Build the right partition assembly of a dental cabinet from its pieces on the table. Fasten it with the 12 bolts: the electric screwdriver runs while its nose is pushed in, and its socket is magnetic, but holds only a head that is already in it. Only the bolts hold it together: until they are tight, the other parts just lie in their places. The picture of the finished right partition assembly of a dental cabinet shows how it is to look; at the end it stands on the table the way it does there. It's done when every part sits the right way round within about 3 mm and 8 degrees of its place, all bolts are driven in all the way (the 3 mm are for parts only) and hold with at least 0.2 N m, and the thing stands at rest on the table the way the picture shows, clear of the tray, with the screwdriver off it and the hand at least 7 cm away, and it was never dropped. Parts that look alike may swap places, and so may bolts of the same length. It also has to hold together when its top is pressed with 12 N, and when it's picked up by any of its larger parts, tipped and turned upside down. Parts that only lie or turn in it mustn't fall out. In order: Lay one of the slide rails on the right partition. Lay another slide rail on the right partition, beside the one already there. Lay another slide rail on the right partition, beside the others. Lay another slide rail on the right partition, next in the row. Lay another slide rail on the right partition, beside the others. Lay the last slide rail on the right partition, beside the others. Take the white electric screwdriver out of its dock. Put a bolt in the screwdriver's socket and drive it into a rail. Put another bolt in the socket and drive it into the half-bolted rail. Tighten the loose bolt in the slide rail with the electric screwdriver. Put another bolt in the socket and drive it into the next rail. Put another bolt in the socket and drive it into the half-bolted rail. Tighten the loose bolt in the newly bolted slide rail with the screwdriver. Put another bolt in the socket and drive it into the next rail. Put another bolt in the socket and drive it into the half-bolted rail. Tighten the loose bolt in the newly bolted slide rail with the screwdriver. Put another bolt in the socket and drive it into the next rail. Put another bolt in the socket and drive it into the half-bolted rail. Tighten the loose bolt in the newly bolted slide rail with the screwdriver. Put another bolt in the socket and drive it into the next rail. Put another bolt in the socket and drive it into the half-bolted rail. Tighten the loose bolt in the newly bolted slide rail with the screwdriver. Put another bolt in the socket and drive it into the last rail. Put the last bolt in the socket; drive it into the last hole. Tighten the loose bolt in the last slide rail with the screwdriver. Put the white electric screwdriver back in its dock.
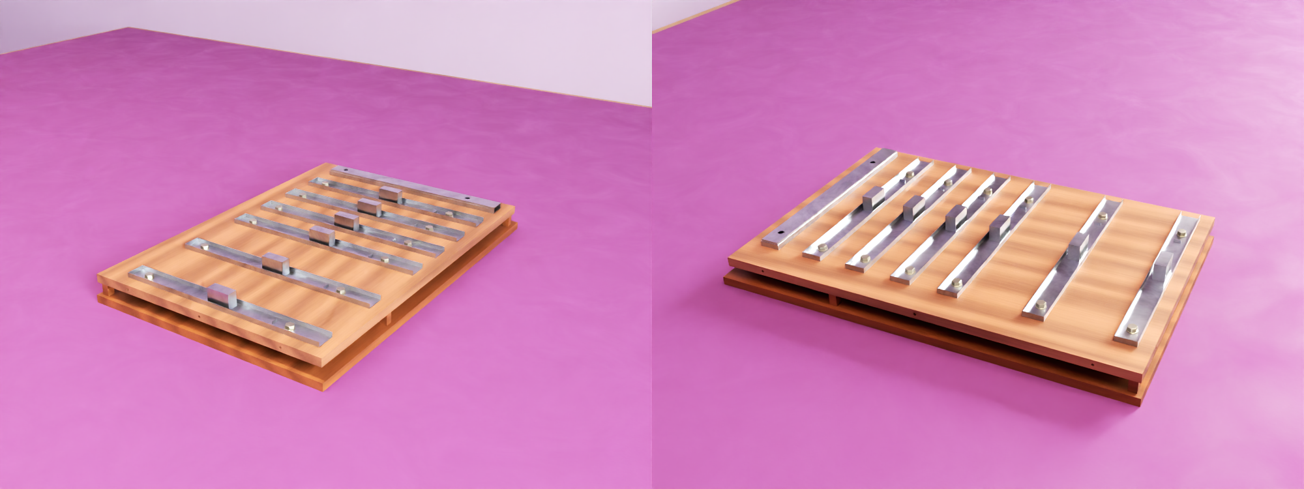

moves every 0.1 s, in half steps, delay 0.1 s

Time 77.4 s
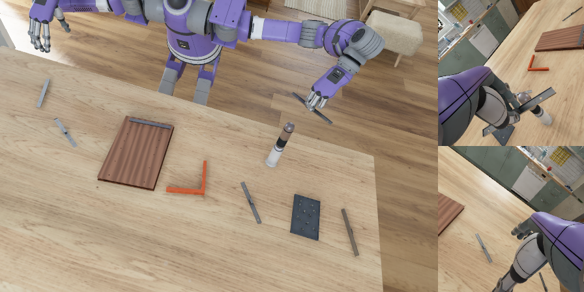C554 R392652452500600500473500404096t515488623i521606624m504606625r487607622e362657514 L592654407500600499581500559005t515465624i524445626m506445625r490459561e607642480

L393504513501556503500
L394504516501556503500
L392504515501556503500t500497499
L393502513501556503500e466534424
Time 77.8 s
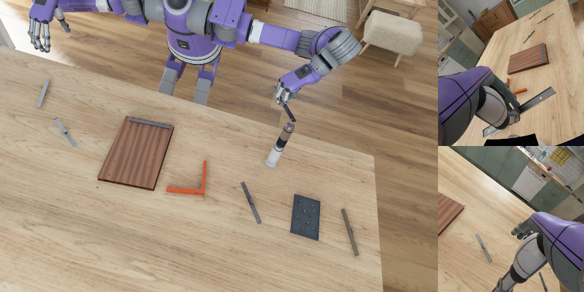C554 R392652452500600500473500404096t515488623i521606624m504606625r487607622e362657514 L569654410500600500598500521005t516465624i524445626m506445625r490459561e604649467

Re500500500 L397500512502554501500
L397500512500556500500e451524419
Re501504498 L395502512500556500500e450508429
L394500514501556503500e447492436
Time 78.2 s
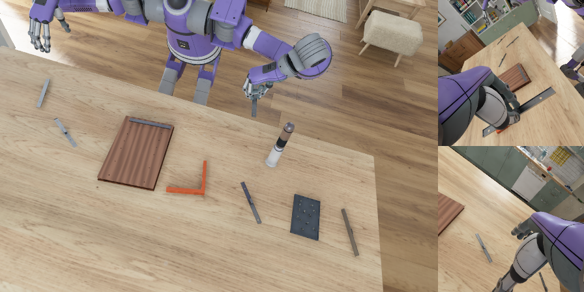C554 R392652452500600500472500404096t515488623i521606624m504606625r487607622e362657513 L544655413501600500596499474005t516465624i524445626m506445625r490459561e593654450

L399504513501554503500e447484443
L398504510502556501500e440480440
L396500510500554500500e430476439
L391498510499556502500e419474440
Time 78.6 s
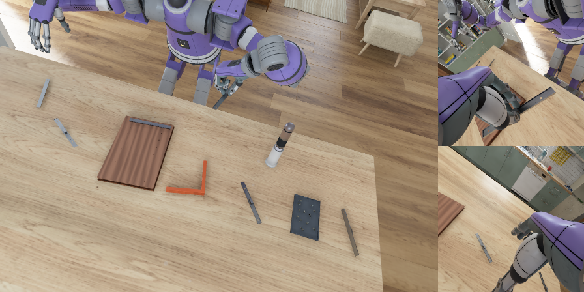C554 R392652452500600500473500404096t515488623i521606624m504606625r487607622e362657514 L524655415500600501581500441005t516465624i524445626m506445625r490459561e580650437

Re499502497 L393502511499554502500e417472445
L397510512500554500500e414472453
L404518510500550500500e414478461
Re500500500 L415534510499542502500e427488472
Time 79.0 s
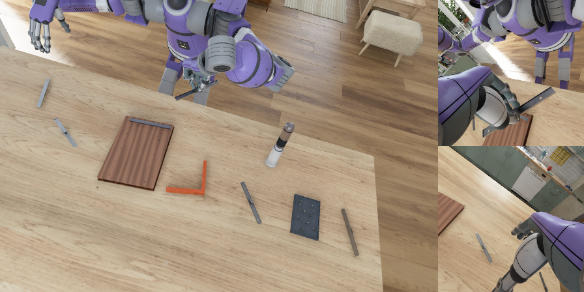C554 R392652452500600500473500404096t515488623i521606624m504606625r487607622e362656514 L502656417501600500551500414005t516465624i524445626m506445625r490459561e561644426

L430562508501536503500e444504479
L441576506500532500500
L446582505499530502500e452530486
L447590508499528502500e457524490
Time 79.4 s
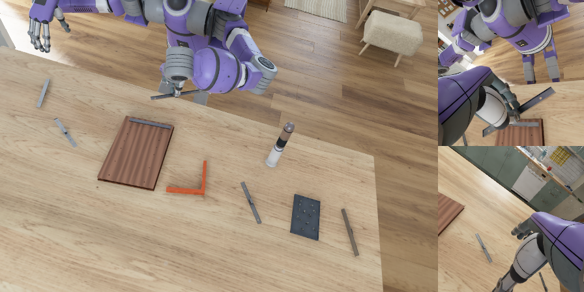C554 R392652452500600500473500404096t515488623i521606624m504606625r487607622e362657514 L487670419501600501526500403005t516465624i524445626m506445625r490459561e549647422

L449594506499526502500
L451596507500526500500e450534492
L451590507500526500500
L451586507498524499500
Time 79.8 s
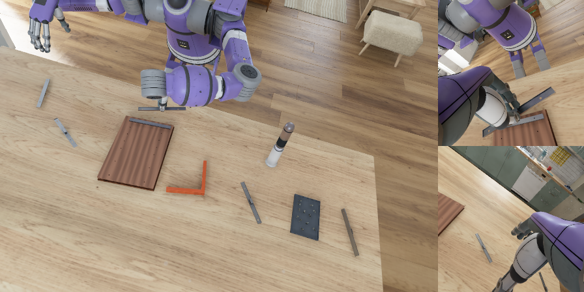C554 R392652452500600500473500404096t515488623i521606624m504606625r487607622e362657514 L476690420500600501506501400005t516465624i524445626m506445625r490459561e538654421

L451586507497524501500
L459578503499522502500
L470570503500518500500e458526505
L482554503500512500500
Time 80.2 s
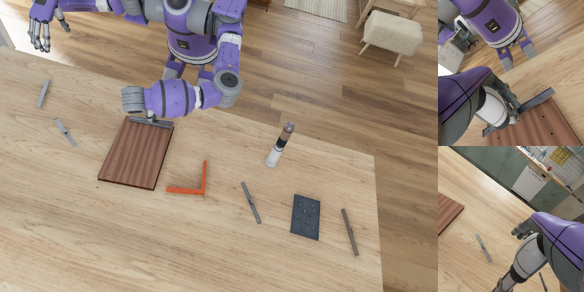C554 R392652452500600500472500404096t515488623i521606624m504606625r487607622e362657514 L466708422500600501489501401005t516465624i524445626m506445625r490459561e526662421

L492532499
L498518499
L500510500497500501500
hold
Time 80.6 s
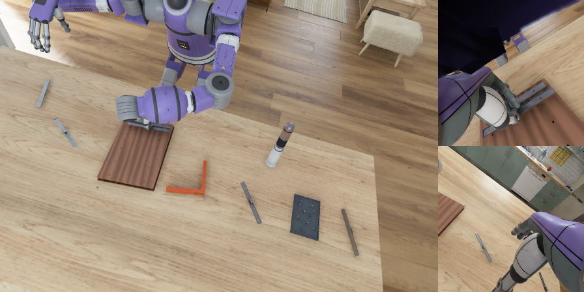C554 R392652452500600500473500404096t515488623i521606624m504606625r487607622e362657514 L464715422500600501485501401005t516465624i524445626m506445625r490459561e525665422

hold
L500500500
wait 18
L500502500
L498506499
L496508499
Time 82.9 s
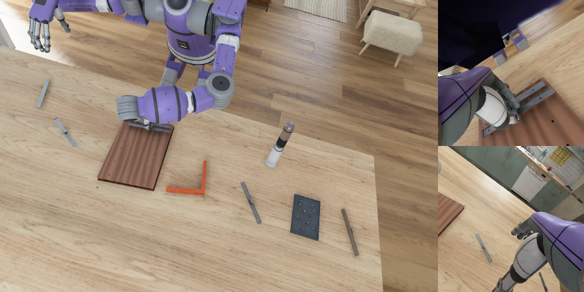C554 R392652452500600500473500404096t515488623i521606624m504606625r487607622e362657514 L464715422500600500485500401005t516465624i524445626m506445625r490459561e524665422

L494508498
L494508498
L494508498500502500500
L496508499
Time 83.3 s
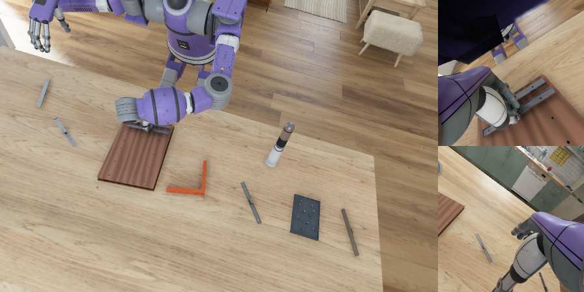C554 R392652452500600500473500404096t515488623i521606624m504606625r487607622e362657514 L463717421500600500485500401005t516465624i524445626m506445625r490459561e523666422

L498506499
hold
L500502500
L500504500
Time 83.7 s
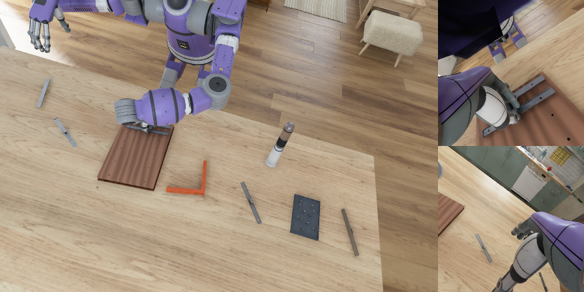C554 R392652452500600500473500404096t515488623i521606624m504606625r487607622e362657514 L463718421500600500484500401005t516465624i524445626m506445625r490459561e522666422

L500504500
L500500500
hold
hold
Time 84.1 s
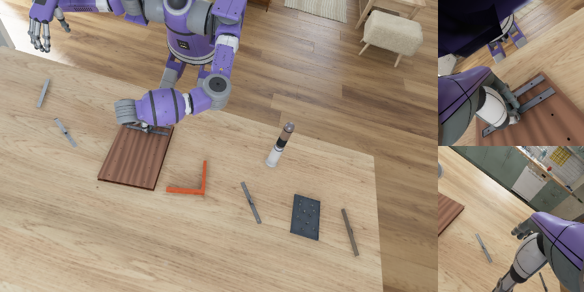C554 R392652452500600500473500404096t515488623i521606624m504606625r487607622e362657514 L463718421500600500484500401005t516465624i524446626m506445625r490459561e522666422

hold
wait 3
Lt500498499
Lt500499500i500501500m500501500
Lt500501500i500499500m500499500
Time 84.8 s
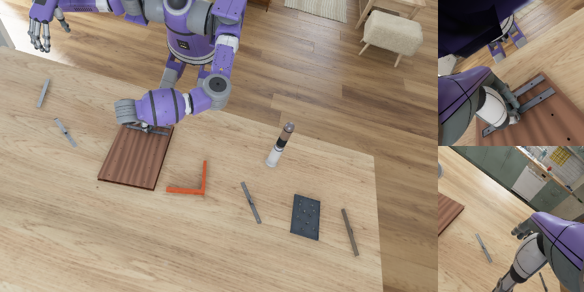C554 R392652452500600500473500404096t515488623i521606624m504606625r487607622e362657514 L463718421500600500484500401005t516466624i524446626m506445625r490459561e522666422

Lt500501500m500498500
Lt500502500i500497500m500497500
Lt500503500i500495500m500495500
Li500494500m500494500r500501502
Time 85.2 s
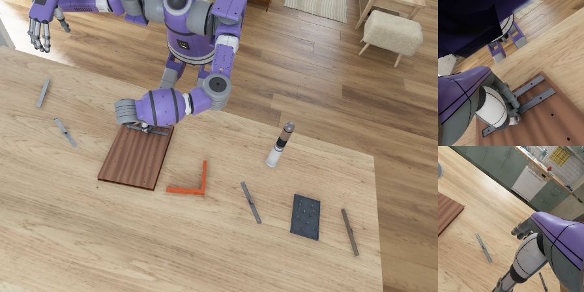C554 R392652452500600500473500404096t515488623i521606624m504606625r487607622e362657514 L463718421500600500484500401009t515467624i524444626m506443625r490459561e522666422

Lt500501500r500501503
Lt500499500m500498500r500501504
hold
hold
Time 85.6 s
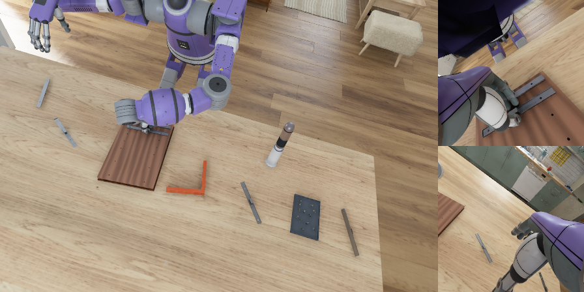C554 R392652452500600500473500404096t515488623i521606624m504606625r487607622e362657514 L463718421500600500484500401015t515469624i524439626m506438625r490460565e522666422

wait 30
Ri501500500r500489501
Ri502500500m501500500r500458494
Rm502500500r502436467
Ri502500500r503447447
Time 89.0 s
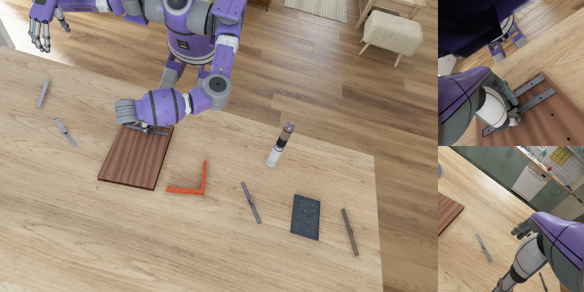C554 R392652452500600500473500404096t515488623i523605624m505606625r488565615e362657514 L463718421500600500484500401015t515468624i524438626m506438625r490460566e522666422

Rr502475456
Rr501495477
Rr500499493
Rr500500495
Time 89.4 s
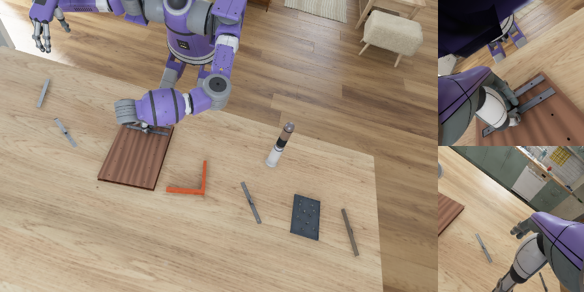C554 R392652452500600500473500404096t515488623i524605624m506606625r490539571e362657514 L463718421500600500484500401015t515468624i524438626m506438625r490460566e522666422

Rr500501496
hold
hold
hold
hold
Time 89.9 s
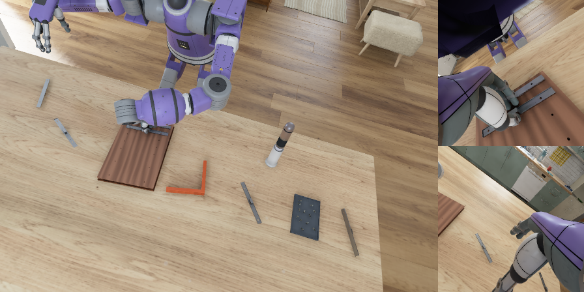C554 R392652452500600500473500404096t515488623i524605624m506606625r490540566e362657514 L463718421500600500484500401015t515468624i524438626m506438625r490460566e522666422

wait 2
R502500501501500498500
R507504498502500494500
R512508496502502488500e499500504
R519510494502502480500
R527512494505504472500e499500508
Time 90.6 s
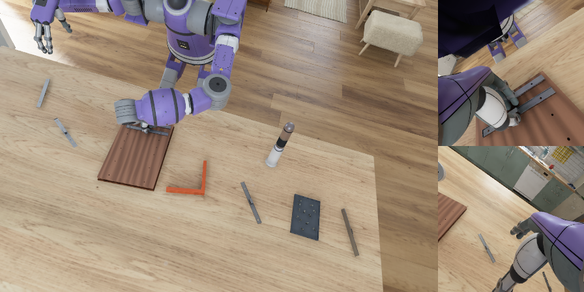C554 R394654451506600501472503404096t515488623i524605624m506606625r490540566e362657514 L463719421500600500484500401015t515468624i524438626m506438625r490460566e523667422

R536514493508506463500
R540514492510508457500e499500510
R547512492515512448500e498500514
R551506494518516440500e499500515
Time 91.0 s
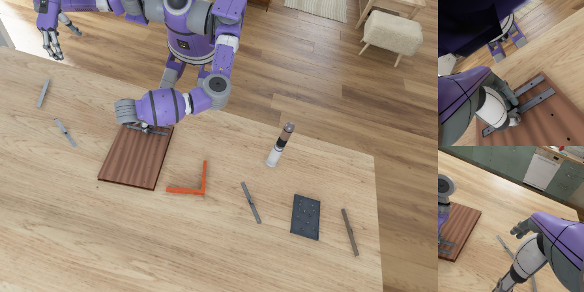C554 R403656450534594507470518406096t515488623i524605624m506606625r490540566e362658516 L463719421500600500484500401015t515468624i524438626m506438625r490460566e523667422

R553500492523522432500e499502516
R553492492529526425500e499502516
R551480487537532420500e499502516
R542468480544538411500
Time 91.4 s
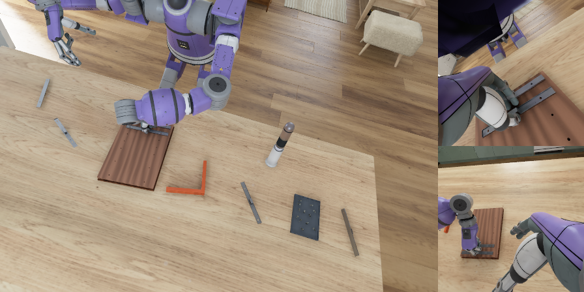C554 R418653448582555512474556421096t515488623i524605624m506606625r490540566e362658519 L463718421500600500484500401015t515468624i524438626m506438625r490460566e522666422

R528458473552544406500e499502521
R508452463562546402500e498498525
R485446449570550395500
R458448436578554391500e499500523
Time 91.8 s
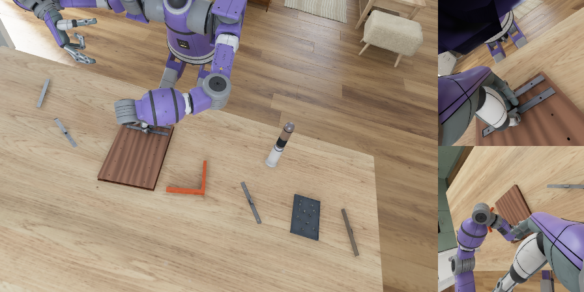C554 R422642441600494493503589454096t515488623i524605624m506606625r490540566e361659523 L463718421500600500484500401015t515468624i524438626m506438625r490460566e522666423

R430458426583554388500
R400472421587554383500e500496525
R373496420591552378500
R346524424590552374500
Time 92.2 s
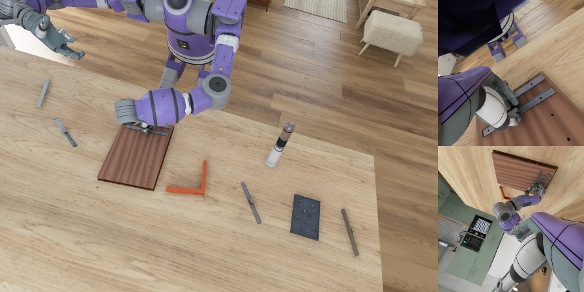C554 R403632423555445437568573496096t515488623i524605624m506606625r490540566e361658528 L463718421500600500484500401015t515468624i524438626m506438625r490460566e522666423

R322554433589552365500
R308578449582554361500e500492525
R293596470572562359500
R286596491554572368500
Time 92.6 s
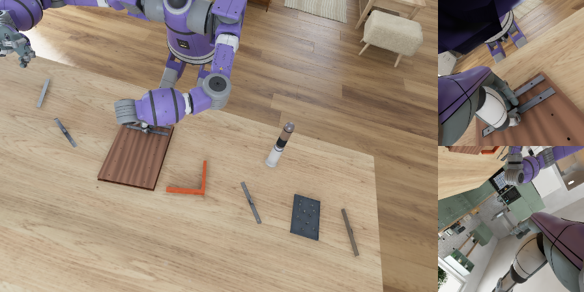C554 R361647408479485403597484481096t515488623i524605624m506606625r490540566e361658532 L463719421500600500484500401015t515468624i524438626m506438625r490460566e522666422

R298578507538576392500
R315554517525576418500
R338534526517574436500
R359530538512570443500
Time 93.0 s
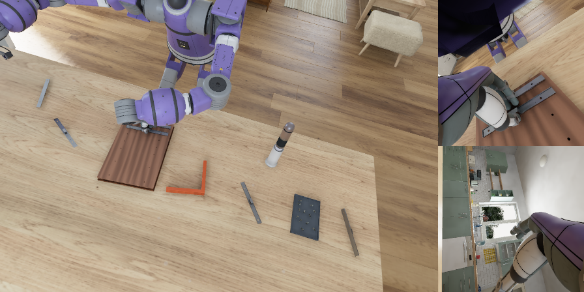C554 R314666412439544434532438428096t515488623i524605624m506606625r490540566e361658530 L463718421500600500484500401015t515468624i524438626m506438625r490460566e522666422

R377534548510566444500
R400538553509562448500
R419542560508558450500
R435546563506556449500
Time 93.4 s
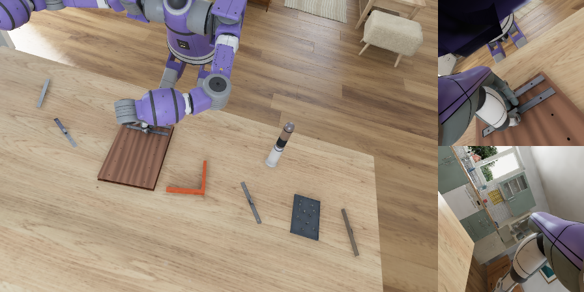C554 R293675424439571464478441422096t515488623i524605624m506606625r490540566e361660526 L463718421500600500484500401015t515468624i524438626m506438625r490460566e522666422

R455546559506552451500
R470546558505548453500
R484544554506542458500
R494542551505540460500
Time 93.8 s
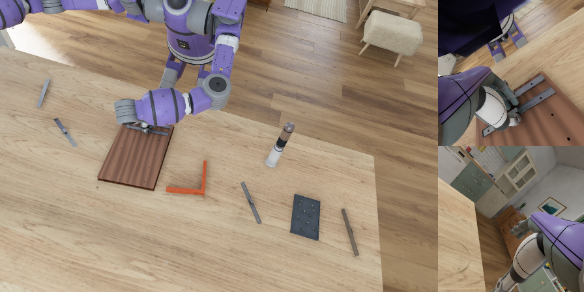C554 R285686438460591486433461437096t515488623i524605624m506606625r490540566e362661522 L463718421500600500484500401015t515468624i524438626m506438625r490460566e522666422

R503536543506534464500
R508534539505530466500
R512528533506526470500
R514524528504522474500
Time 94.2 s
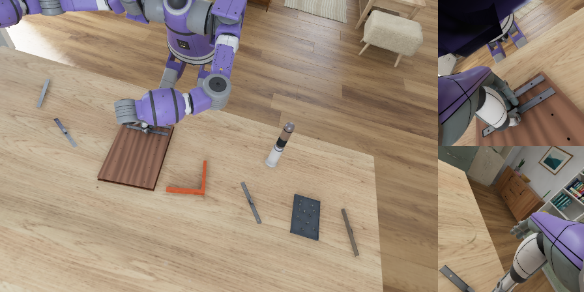C554 R287695448487599497410487458096t515488623i524605624m506606625r490540566e362661519 L463718421500600500484500401015t515468624i524438626m506438625r490460566e522666422

R512518521502518480500
R510514516503514484500
R509508511504508489500
R506504506502504494500
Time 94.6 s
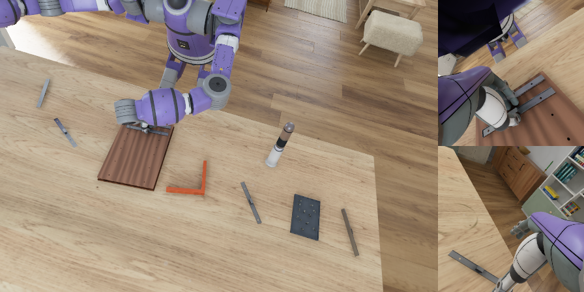C554 R290698452499600500406499467096t515488623i524605624m506606625r490540566e362661517 L463718421500600500484500401015t515468624i524438626m506438625r490460566e522666422

R501502503501502498500
hold
hold
hold
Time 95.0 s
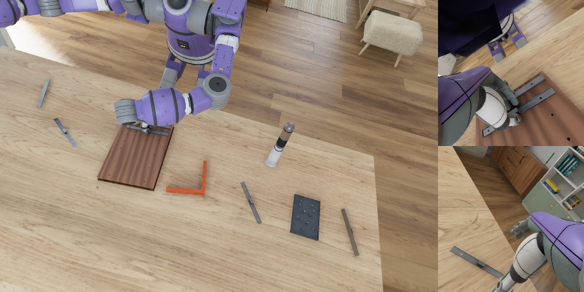C554 R291699453500600500405500468096t515488623i524605624m506606625r490540566e362661517 L463718421500600500484500401015t515468624i524438626m506438625r490460566e522666422

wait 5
R500502500 L500498500
R500508500 L500496500
R500522500t500504501i500493501m500496500 L500490500
R499544502t500510501i500487501m500490500 L500482500
